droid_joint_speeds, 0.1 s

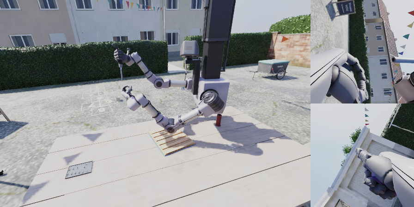R joints 88 -3 59 90 -65 61, 639 6 678, -44 83 34, 90 42 14, 0, tips 65 96 80, 21 37 70, 5 33 65, -11 31 63, -28 44 73. L joints 46 -12 97 67 -66 84, 629 -28 414, -18 -85 49, -90 35 27, 0, tips 16 -41 108, 21 -52 109, 5 -44 67, -12 -41 59, -28 -39 53. Torso joints 292. Base. Camera 386 1053 734, 3 -91 -41, -100 -1 -5

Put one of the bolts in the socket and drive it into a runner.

[0.02, 0.00, -0.04, 0.01, 0.00, -0.03, 1.00, 0.000, 0.000, 0.000, 0.000, 0.000, 0.000, 0.000, 0.000, 0.000, 0.000, 0.000, 0.000, 0.000, 0.000, 0.000, 0.02, 0.01, -0.02, 0.01, 0.00, -0.01, 1.00, 0.000, 0.000, 0.000, 0.000, 0.000, 0.000, 0.000, 0.000, 0.000, 0.000, 0.000, 0.000, 0.000, 0.000, 0.000, 0.000, -0.164, -0.162, 0.47]
